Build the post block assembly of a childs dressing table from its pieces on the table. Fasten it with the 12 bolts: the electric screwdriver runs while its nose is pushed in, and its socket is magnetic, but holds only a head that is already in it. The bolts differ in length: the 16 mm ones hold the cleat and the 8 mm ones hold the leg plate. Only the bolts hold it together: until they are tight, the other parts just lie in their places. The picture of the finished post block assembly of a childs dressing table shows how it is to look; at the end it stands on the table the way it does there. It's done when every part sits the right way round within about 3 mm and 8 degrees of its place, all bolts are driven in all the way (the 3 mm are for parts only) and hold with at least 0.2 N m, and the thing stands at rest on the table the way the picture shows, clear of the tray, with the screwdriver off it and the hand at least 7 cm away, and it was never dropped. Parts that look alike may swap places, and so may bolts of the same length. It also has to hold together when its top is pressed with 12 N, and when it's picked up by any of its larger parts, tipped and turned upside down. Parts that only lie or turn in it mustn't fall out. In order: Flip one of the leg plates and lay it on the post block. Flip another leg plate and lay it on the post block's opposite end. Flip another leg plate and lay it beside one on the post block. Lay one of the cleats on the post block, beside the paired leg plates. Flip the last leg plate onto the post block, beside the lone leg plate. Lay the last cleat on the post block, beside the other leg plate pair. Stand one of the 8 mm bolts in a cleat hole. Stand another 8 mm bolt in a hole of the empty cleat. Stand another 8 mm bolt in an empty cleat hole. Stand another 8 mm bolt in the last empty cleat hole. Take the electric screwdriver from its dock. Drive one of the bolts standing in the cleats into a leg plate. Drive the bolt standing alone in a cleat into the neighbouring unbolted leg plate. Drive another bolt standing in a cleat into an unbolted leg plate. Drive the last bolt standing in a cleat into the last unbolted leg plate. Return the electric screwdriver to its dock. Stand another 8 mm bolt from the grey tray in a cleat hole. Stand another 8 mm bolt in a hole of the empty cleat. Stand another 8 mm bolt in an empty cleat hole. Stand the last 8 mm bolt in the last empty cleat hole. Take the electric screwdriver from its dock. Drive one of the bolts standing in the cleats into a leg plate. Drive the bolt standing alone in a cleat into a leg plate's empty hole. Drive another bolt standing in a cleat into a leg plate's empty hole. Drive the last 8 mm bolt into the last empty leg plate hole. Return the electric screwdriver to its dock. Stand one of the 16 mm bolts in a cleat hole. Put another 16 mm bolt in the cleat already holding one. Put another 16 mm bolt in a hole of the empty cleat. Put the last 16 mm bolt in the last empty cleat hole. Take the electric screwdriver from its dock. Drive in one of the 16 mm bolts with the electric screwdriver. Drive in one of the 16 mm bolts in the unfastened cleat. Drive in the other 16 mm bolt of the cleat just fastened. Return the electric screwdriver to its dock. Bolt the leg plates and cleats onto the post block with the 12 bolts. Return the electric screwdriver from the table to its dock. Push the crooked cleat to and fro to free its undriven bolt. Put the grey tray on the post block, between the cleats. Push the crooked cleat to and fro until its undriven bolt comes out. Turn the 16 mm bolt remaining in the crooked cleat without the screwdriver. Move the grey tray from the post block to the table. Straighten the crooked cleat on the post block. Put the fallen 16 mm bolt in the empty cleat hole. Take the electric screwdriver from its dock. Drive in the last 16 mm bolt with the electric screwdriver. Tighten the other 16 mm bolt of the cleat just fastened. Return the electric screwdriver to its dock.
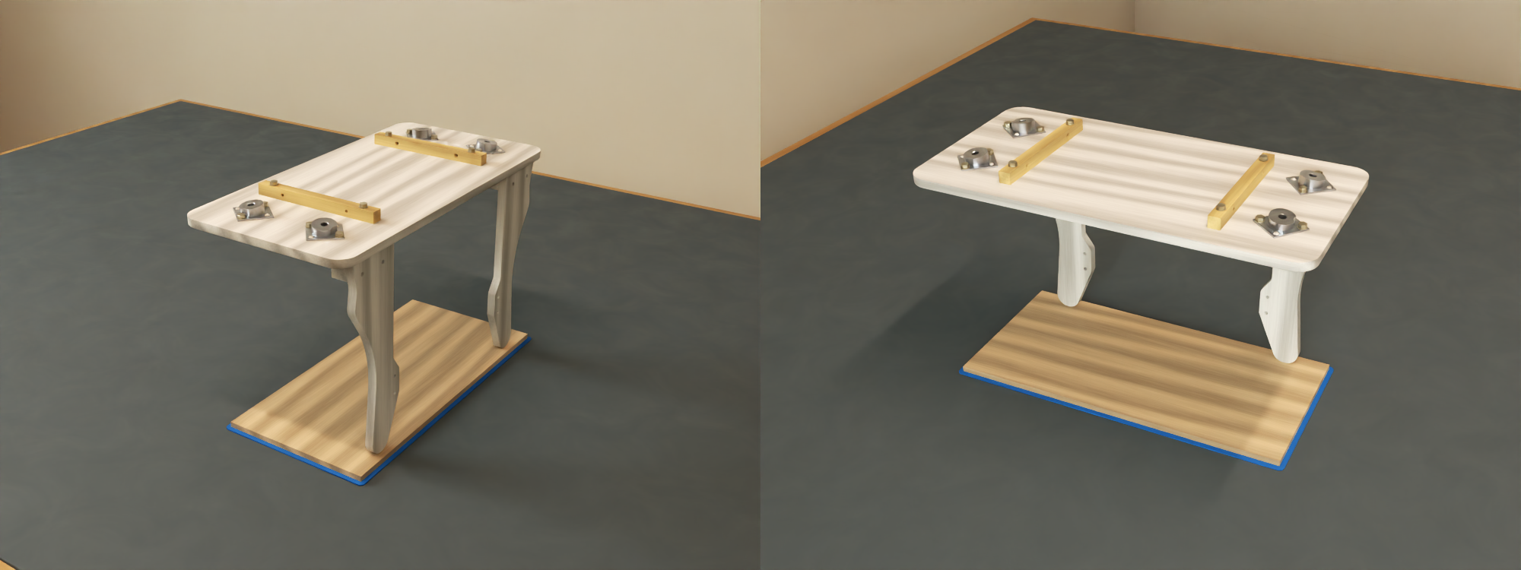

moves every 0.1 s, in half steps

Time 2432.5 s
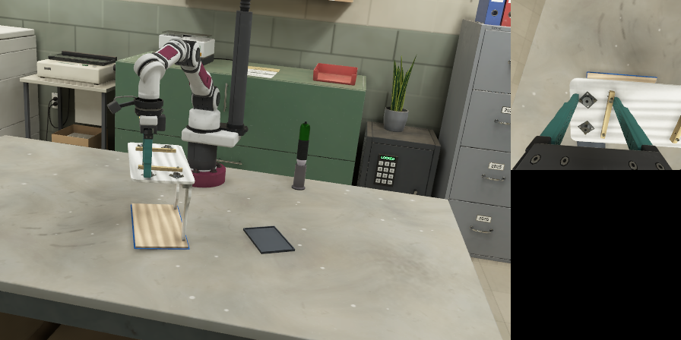C519 R442616578500600500478500597065

R502508503
hold
hold
hold
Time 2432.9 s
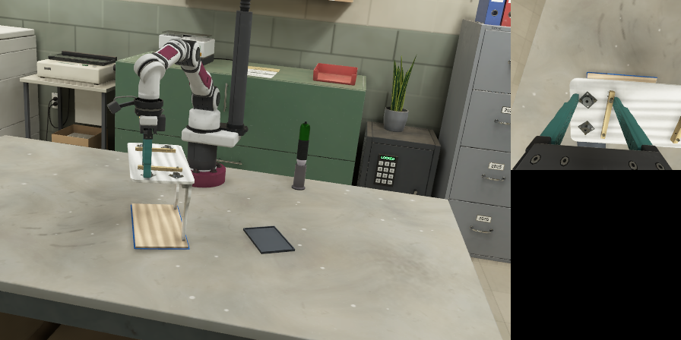C519 R442617578499600500478500597065

hold
hold
hold
hold
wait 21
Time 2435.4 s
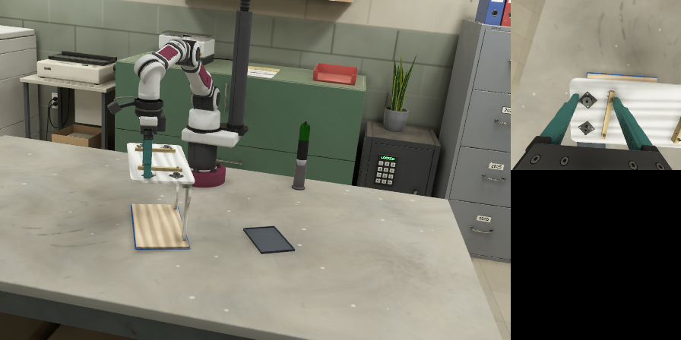C519 R442617578500600500478500597065

hold
hold
hold
hold
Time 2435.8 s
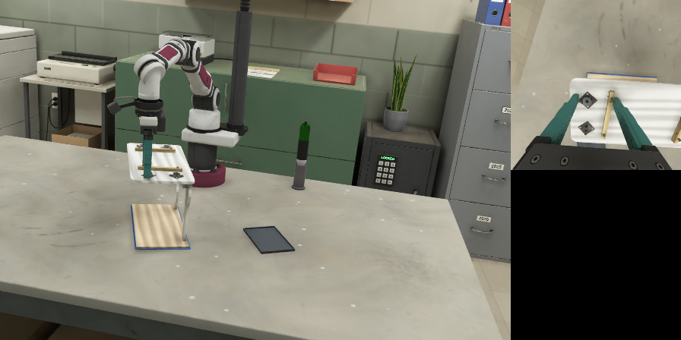C519 R442617578500600500478500597065

hold
hold
hold
hold
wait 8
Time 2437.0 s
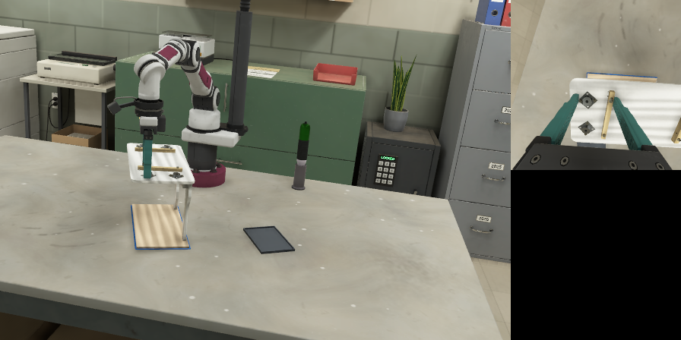C519 R442617578500600500478500597065

hold
hold
hold
hold
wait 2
